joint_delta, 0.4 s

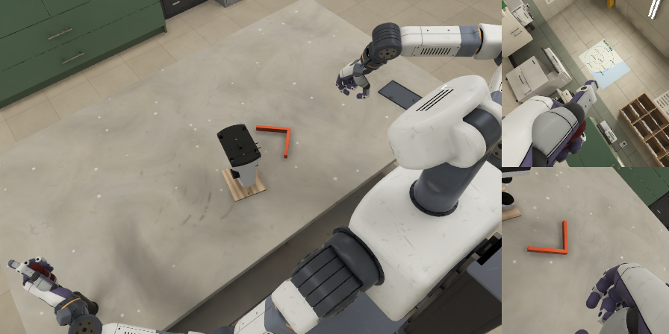R joints 111 69 -105 120 84 -73 42, 471 -280 294, -26 -5 -97, 95 17 -26, 15, tips 17 26 106, 17 68 108, 6 43 74, -10 40 66, -21 39 59. L joints 10 34 42 73 109 -38 8, 563 649 307, 85 -50 17, -49 -87 -10, 0, tips 67 -95 79, 22 -46 82, 5 -46 81, -12 -43 78, -30 -53 78. Torso joints 721. Base. Camera -70 442 1165, 49 -30 -81, -59 -80 -6

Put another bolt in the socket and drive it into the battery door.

R500501500500500500500501t500500500i500500500m500500500r500500499l500500499 L498501499502498501502500t497499501i500501497m500501495r500500496l500501499
